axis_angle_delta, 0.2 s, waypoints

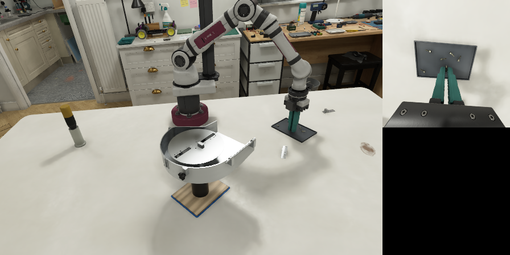R 171 410 21, 0 0 -100, 84 55 0, 6. Camera 993 50 613, -83 -4 -56, 1 100 -9

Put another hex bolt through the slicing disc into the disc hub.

position: -0.1 0.0 0.3; rotation: 0.00 0.00 -1.00 10.0; gripper: 0.0
